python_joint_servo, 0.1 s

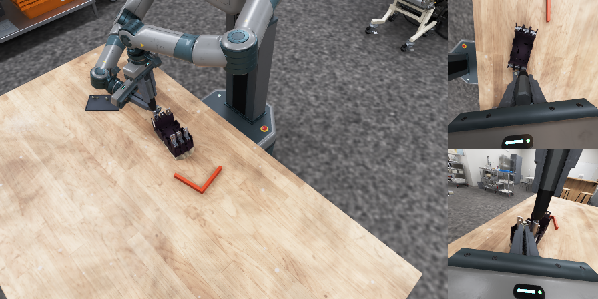R joints 44 11 -53 65 -68 73 -86, 567 132 108, -36 89 -30, 93 37 0, 5. L joints 90 34 -94 104 88 -86 -5, 591 150 216, 0 1 -100, 97 26 0, 29. Torso joints 752. Base. Camera 1005 968 1083, -41 -42 -81, -72 70 0
right.servo_j([0.772, 0.186, -0.922, 1.135, -1.194, 1.278, -1.493])
right.gripper.move(0.005)
left.servo_j([1.563, 0.592, -1.645, 1.820, 1.539, -1.507, -0.080])
left.gripper.move(0.029)
torso.move(0.752)
base.move(0.000, 0.000, 0.000)

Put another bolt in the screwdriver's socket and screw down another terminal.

right.servo_j([0.770, 0.179, -0.925, 1.120, -1.196, 1.277, -1.506])
right.gripper.move(0.000)
left.servo_j([1.555, 0.594, -1.647, 1.819, 1.533, -1.497, -0.082])
left.gripper.move(0.000)
